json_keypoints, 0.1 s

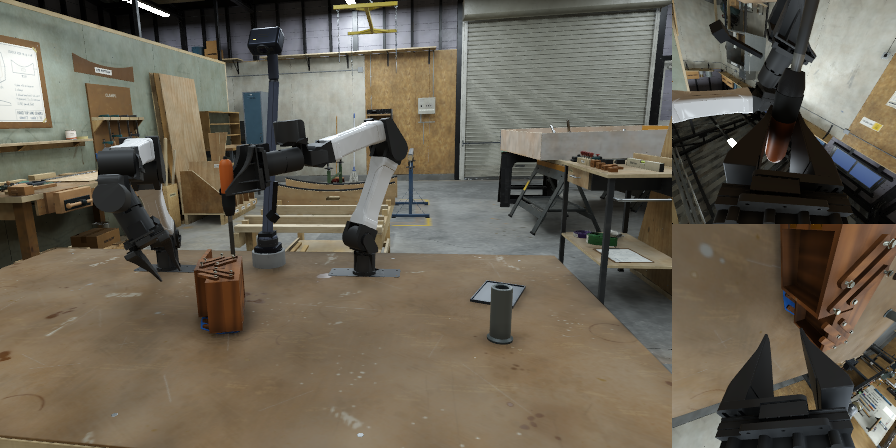R 445 -75 120, 2 47 -88, -47 78 41, 40. L 349 32 276, 73 -68 -8, 68 73 0, 29. Camera 1331 450 419, -96 -17 -21, -17 99 -3
{"right": {"points": [441.9, -131.9, 225.2, 459.0, -98.7, 107.3, 430.5, -51.6, 131.8]}, "left": {"points": [262.0, 113.6, 285.5, 366.1, 49.9, 275.7, 332.4, 13.8, 275.5]}}

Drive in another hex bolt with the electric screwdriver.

{"right": {"points": [442.2, -132.0, 225.0, 459.2, -98.8, 107.0, 430.8, -51.7, 131.6]}, "left": {"points": [261.8, 113.8, 284.8, 362.5, 46.4, 274.8, 335.6, 17.7, 274.7]}}
